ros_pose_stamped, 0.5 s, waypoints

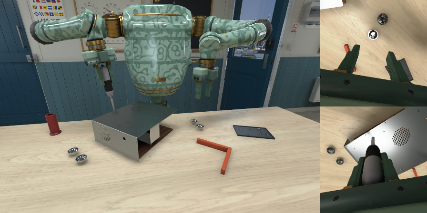R 350 -249 250, -1 14 -99, -54 83 13, 30. L 369 158 176, -4 -2 -100, -47 88 0, 54. Base. Camera 981 -118 364, -93 12 -35, 14 99 -1
right_pose: {position: {x: 0.3498, y: -0.2492, z: 0.2498}, orientation: {x: -0.280, y: 0.957, z: 0.070, w: 0.015}}
right_gripper: {position: 0.0300}
left_pose: {position: {x: 0.3687, y: 0.1580, z: 0.1760}, orientation: {x: 0.240, y: -0.971, z: 0.004, w: 0.020}}
left_gripper: {position: 0.0540}
base: {forward: 0.0000, left: 0.0000, turn_left: 0.000}

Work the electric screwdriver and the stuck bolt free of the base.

right_pose: {position: {x: 0.3489, y: -0.2484, z: 0.2494}, orientation: {x: -0.284, y: 0.955, z: 0.087, w: 0.008}}
right_gripper: {position: 0.0210}
left_pose: {position: {x: 0.3690, y: 0.1578, z: 0.1759}, orientation: {x: 0.240, y: -0.971, z: 0.003, w: 0.021}}
base: {forward: 0.0000, left: 0.0001, turn_left: 0.000}
